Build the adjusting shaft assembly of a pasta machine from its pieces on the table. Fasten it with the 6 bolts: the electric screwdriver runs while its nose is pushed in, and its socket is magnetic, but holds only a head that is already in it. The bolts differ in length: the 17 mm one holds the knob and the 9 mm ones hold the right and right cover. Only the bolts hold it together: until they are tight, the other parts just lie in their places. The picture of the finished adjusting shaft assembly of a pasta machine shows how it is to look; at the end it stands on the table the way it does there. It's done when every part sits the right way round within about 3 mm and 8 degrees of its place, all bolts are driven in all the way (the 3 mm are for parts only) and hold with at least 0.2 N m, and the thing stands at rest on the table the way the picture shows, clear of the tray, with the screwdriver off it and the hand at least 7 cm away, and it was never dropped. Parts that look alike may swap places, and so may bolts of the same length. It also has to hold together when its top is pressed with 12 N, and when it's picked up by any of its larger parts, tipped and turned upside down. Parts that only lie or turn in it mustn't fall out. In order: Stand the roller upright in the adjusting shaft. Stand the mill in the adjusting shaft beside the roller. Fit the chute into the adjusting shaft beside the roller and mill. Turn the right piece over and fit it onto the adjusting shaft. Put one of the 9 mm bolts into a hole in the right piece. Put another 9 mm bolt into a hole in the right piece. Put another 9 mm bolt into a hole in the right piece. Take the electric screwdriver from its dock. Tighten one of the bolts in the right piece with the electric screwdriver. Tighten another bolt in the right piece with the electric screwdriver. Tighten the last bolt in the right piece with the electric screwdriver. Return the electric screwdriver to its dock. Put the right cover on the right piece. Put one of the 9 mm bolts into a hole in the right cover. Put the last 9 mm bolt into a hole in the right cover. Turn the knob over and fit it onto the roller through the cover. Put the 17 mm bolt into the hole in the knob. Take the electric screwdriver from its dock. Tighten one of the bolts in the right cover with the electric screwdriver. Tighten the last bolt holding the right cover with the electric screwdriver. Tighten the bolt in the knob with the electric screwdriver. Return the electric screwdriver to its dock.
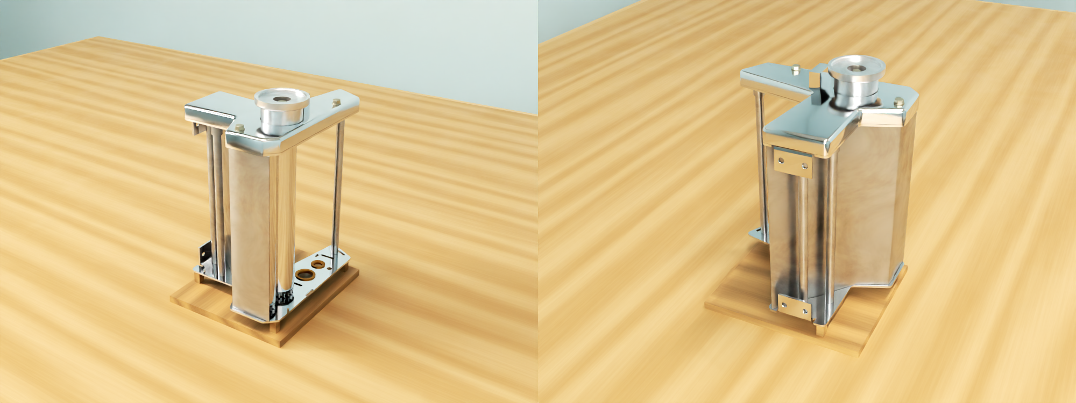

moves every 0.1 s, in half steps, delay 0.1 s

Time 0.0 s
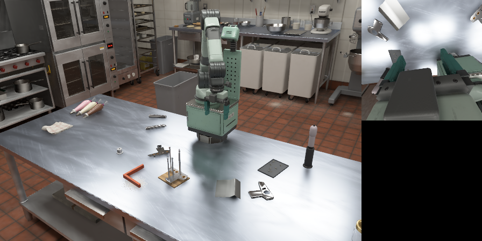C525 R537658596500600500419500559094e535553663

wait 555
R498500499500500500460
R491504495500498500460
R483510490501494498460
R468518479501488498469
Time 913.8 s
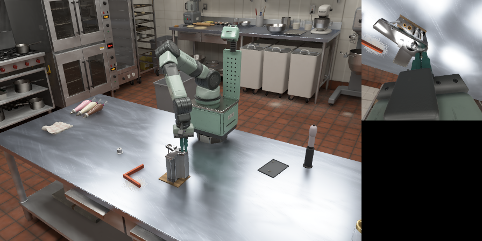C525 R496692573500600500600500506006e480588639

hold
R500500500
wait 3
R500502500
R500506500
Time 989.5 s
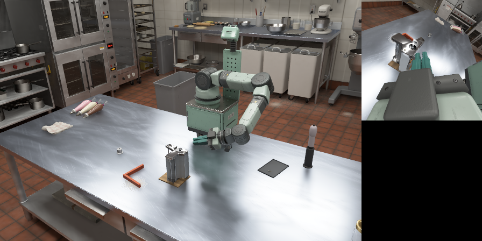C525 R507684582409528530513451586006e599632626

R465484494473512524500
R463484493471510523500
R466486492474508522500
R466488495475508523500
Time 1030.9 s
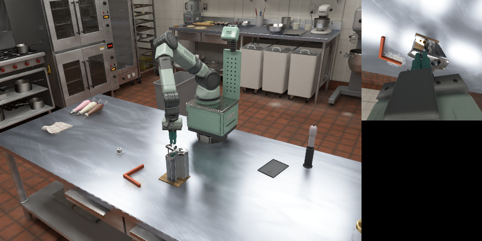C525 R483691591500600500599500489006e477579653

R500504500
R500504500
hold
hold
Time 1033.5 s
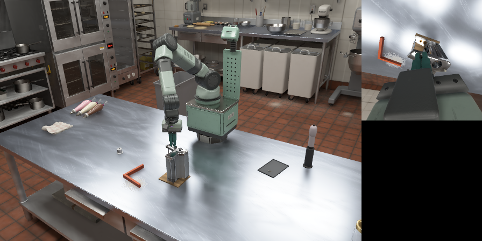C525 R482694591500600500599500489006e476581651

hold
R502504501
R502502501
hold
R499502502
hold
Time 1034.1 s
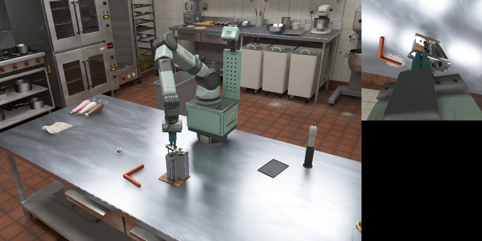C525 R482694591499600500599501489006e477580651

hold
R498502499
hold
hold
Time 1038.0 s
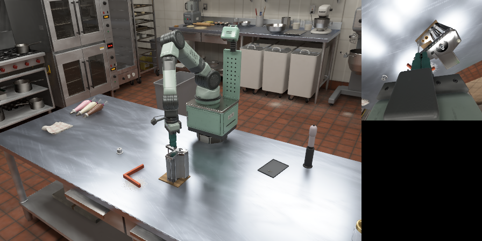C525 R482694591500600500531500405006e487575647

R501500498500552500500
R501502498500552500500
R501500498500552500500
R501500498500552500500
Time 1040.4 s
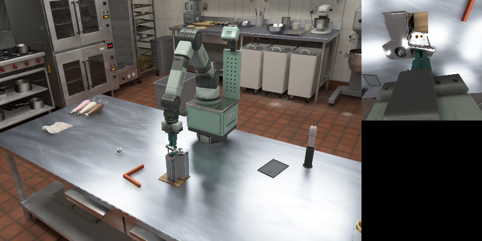C525 R482694591500600500416500554006e508572635

R498502499500554500500
R498502499500552500500
R498502499499552502500
R498502499499554502500
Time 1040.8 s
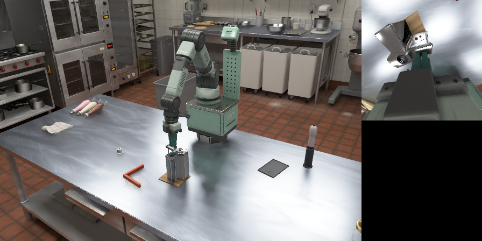C525 R482694591500600500444500583006e512572633

R498502499500554500500
R498502499500554500500
R498502499499554502500
R498502499499554502500
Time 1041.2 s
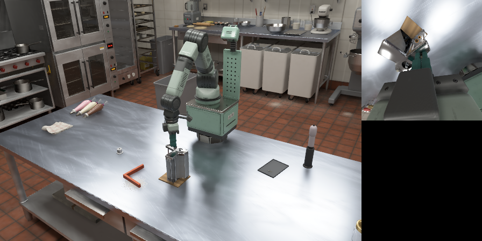C525 R482694591500600500482500598006e515573632

R498502499500552500500
R498502499500554500500
R498502499499554502500
R498502499499552502500
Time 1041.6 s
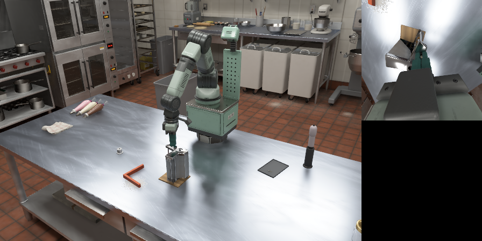C525 R482694591500600500523500597006e519574630

R498502499499552502500
R498502499500552500500
R498502499500554500500
R498502499499554502500
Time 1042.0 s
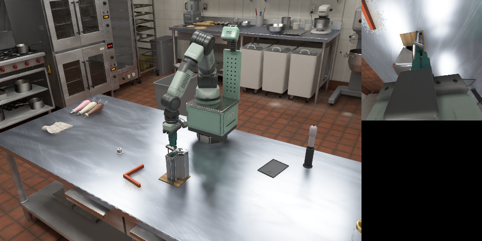C525 R482694591500600500559500580006e523575628

R498502499499554502500
R498502499500554500500
R498502499500552500500
R500502500499552502500e524512486
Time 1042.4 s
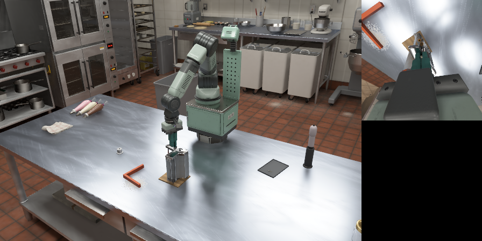C525 R482694591500600500587500550006e527576626

R500502500499554502500
R500502500500554500500
R500502500500552500500
R500502500500554500500
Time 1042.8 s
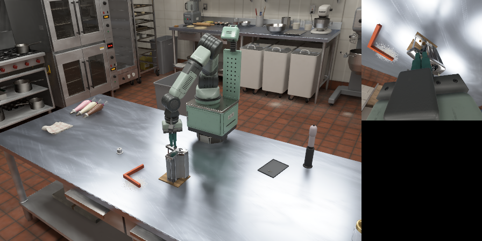C525 R482694591500600500599500511006e531578623

R500502500500554500500
R500502500500554500500
R500502500500552500500
R500502500500552500500
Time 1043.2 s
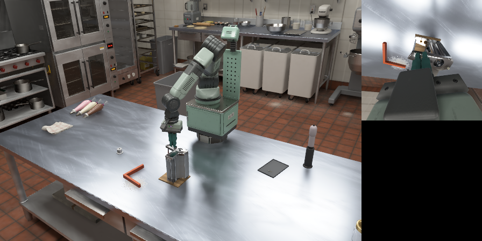C525 R482694591500600500596500470006e535581621

R500502500500552500500
R500502500500546500500
R500502500500538500500
R500502500500528500500
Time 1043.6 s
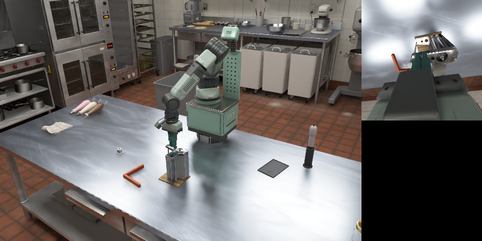C525 R482694591500600500578500438006e538583619

R500502500500518500500
R500500500500510500500
hold
hold
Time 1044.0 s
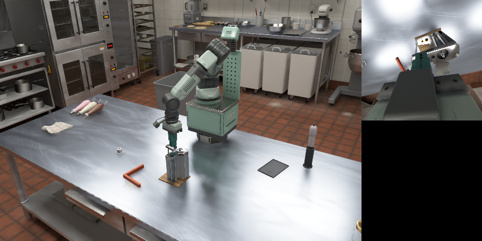C525 R482694591500600500570500428006e540584618

hold
hold
hold
hold
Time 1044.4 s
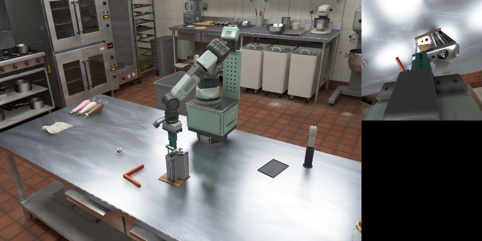C525 R482694591500600500570500429006e540584618

R500498500
R500496500
R500500500
hold
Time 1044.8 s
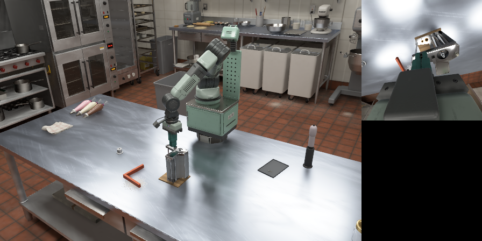C525 R482694591500600500570500429006e540584618

hold
hold
hold
hold
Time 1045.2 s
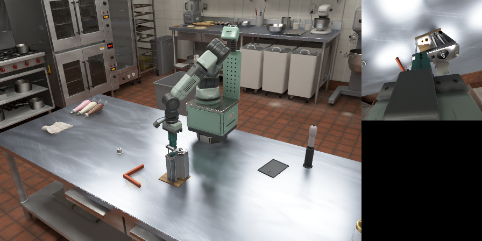C525 R482694591500600500570500429006e540584618

hold
hold
hold
hold
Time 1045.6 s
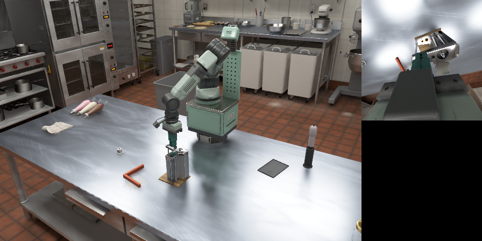C525 R482694591500600500570500429006e540584618

hold
hold
hold
hold
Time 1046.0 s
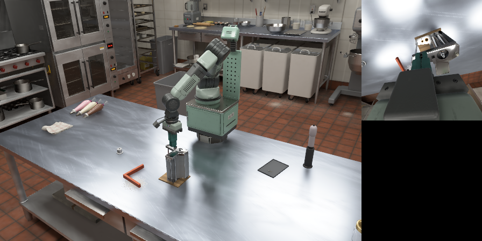C525 R482694591500600500570500429006e540584618

hold
hold
hold
hold
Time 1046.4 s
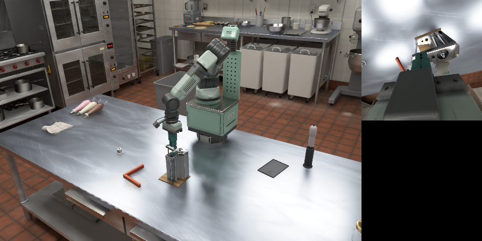C525 R482694591500600500570500429006e540584618

hold
hold
hold
hold
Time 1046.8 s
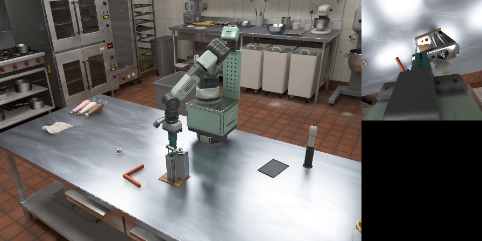C525 R482694591500600500570500429006e540584618

hold
hold
hold
hold
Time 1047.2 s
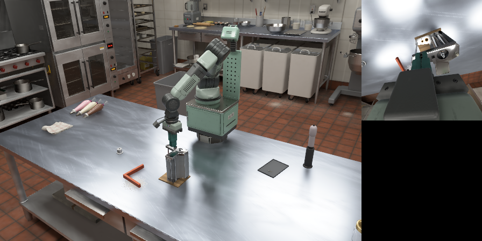C525 R482694591500600500570500429006e540584618

hold
hold
hold
hold
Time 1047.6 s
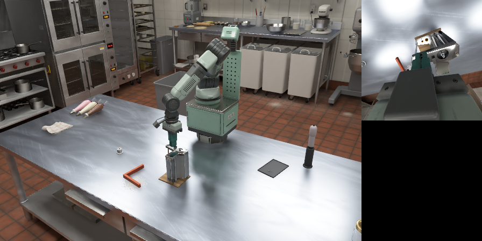C525 R482694591500600500570500429006e540584618

hold
hold
hold
hold
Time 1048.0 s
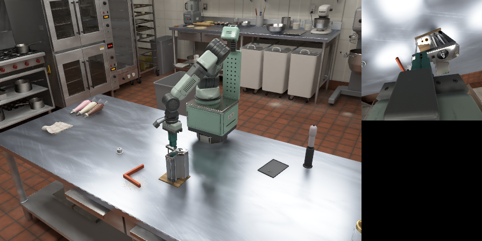C525 R482694591500600500570500429006e540584618

hold
hold
hold
hold
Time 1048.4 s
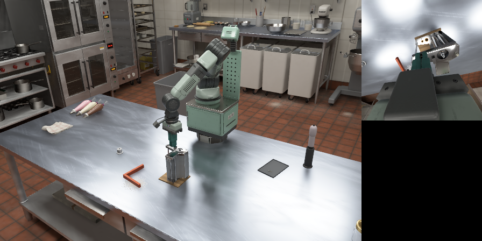C525 R482694591500600500570500429006e540584618

hold
hold
hold
hold
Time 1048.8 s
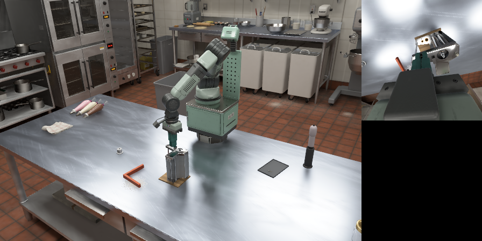C525 R482694591500600500570500429006e540584618

hold
hold
hold
hold
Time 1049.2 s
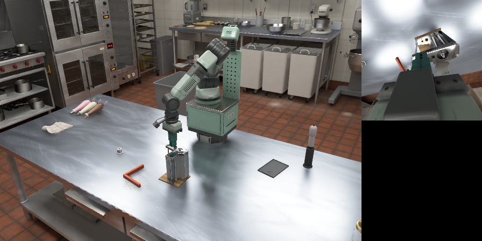C525 R482694591500600500570500429006e540584618

hold
hold
hold
hold
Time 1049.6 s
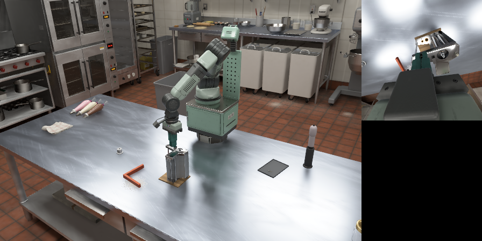C525 R482694591500600500570500429006e540584618

hold
hold
hold
hold
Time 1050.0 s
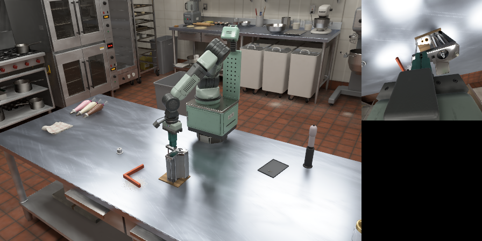C525 R482694591500600500570500429006e540584618

hold
hold
hold
hold
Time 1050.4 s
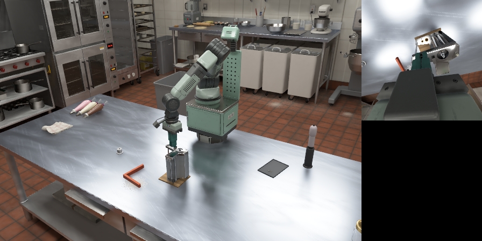C525 R482694591500600500570500429006e540584618

hold
hold
hold
hold
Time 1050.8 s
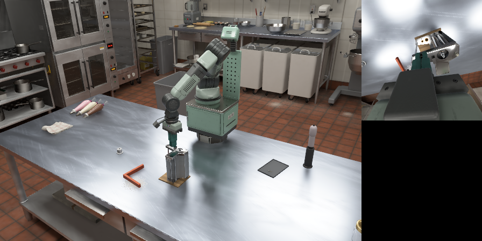C525 R482694591500600500570500429006e540584618

hold
hold
hold
hold
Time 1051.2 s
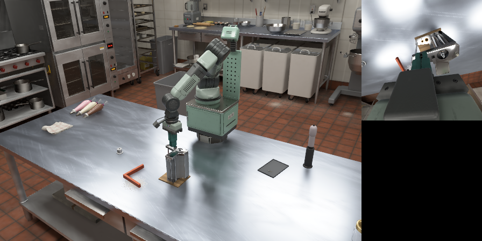C525 R482694591500600500570500429006e540584618

hold
hold
hold
hold
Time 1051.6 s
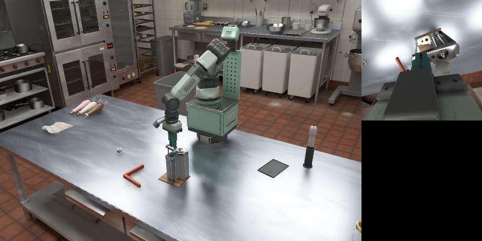C525 R482694591500600500570500429006e540584618

hold
hold
hold
hold
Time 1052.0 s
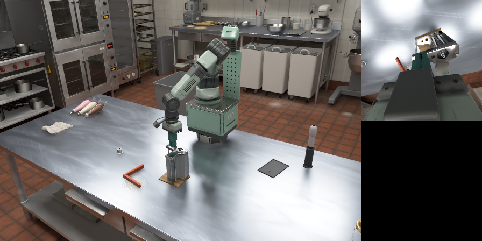C525 R482694591500600500570500429006e540584618

hold
hold
hold
hold
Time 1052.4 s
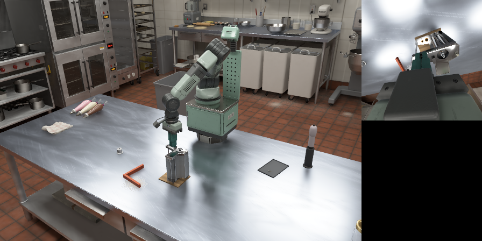C525 R482694591500600500570500429006e540584618

hold
hold
hold
hold
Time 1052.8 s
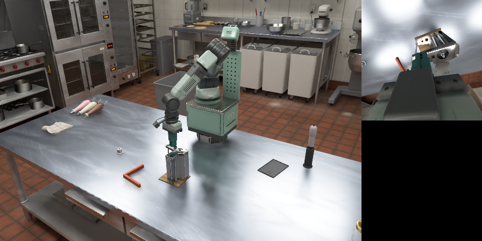C525 R482694591500600500570500429006e540584618

hold
hold
hold
hold
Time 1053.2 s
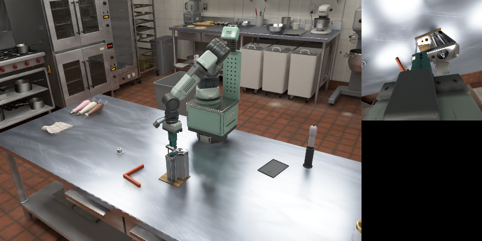C525 R482694591500600500570500429006e540584618

hold
hold
hold
hold
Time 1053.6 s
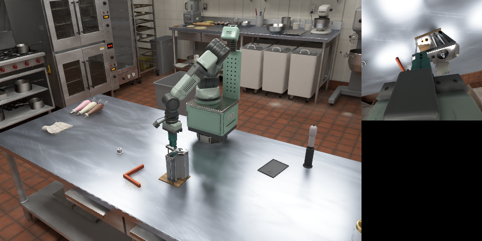C525 R482694591500600500570500429006e540584618

hold
hold
hold
hold
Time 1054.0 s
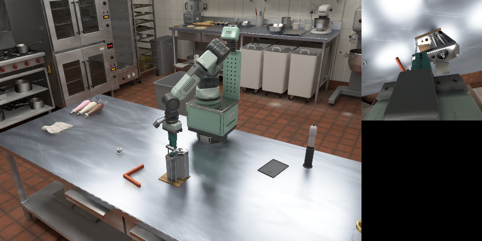C525 R482694591500600500570500429006e540584618

hold
hold
hold
hold
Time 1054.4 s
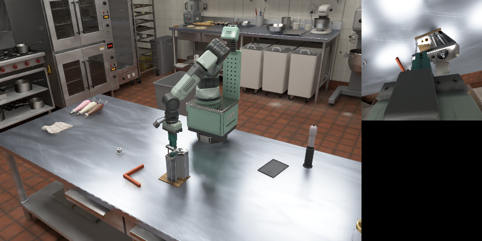C525 R482694591500600500570500429006e540584618

hold
hold
hold
hold
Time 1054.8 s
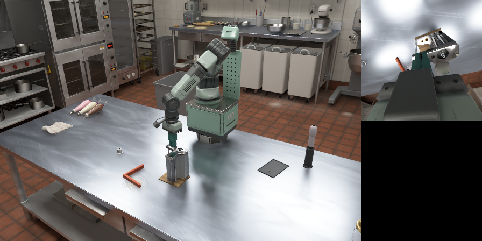C525 R482694591500600500570500429006e540584618

hold
hold
hold
hold
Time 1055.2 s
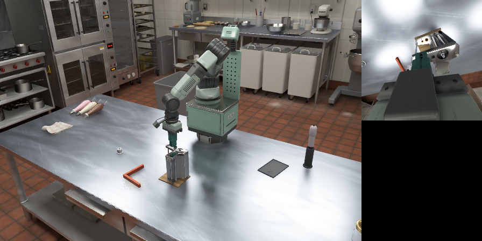C525 R482694591500600500570500429006e540584618

hold
hold
hold
hold
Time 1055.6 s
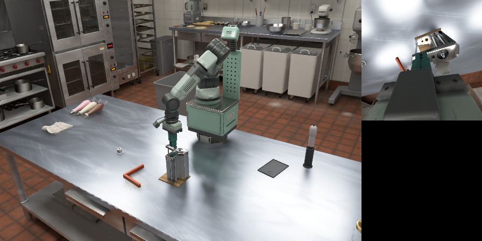C525 R482694591500600500570500429006e540584618

hold
hold
hold
hold
